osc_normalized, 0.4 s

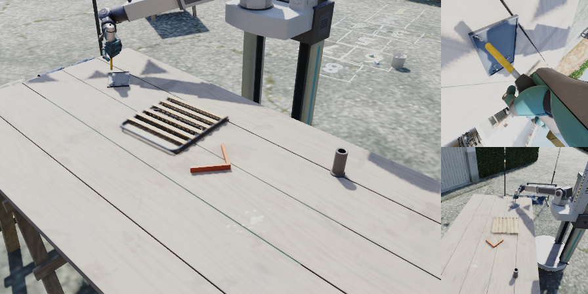R 618 -376 119, 92 35 -20, -40 79 -47, 0, tips 36 65 102, 19 31 74, 5 29 74, -8 26 69, -21 27 69. Base. Camera 1573 1208 853, -61 -56 -56, -68 73 1

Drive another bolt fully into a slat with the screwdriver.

[-0.047, 0.161, -0.057, -0.421, 0.016, 0.105, 1.00, 0.000, 0.000, 0.000, 0.000, 0.000, 0.000, 0.000, -0.008, 0.000, 0.000, 0.000, 0.000, 0.000, 0.000, 0.000, 0.000, 0.000, 0.000]
